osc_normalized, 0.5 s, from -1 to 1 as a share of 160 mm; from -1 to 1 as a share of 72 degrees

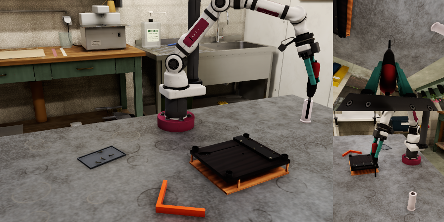R 380 389 260, 33 18 -92, -47 88 1, 34. Camera 1182 -538 537, -87 36 -34, 38 92 0

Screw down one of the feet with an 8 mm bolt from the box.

[0.238, -0.638, -0.057, 0.004, -0.002, -0.145, 1.00]
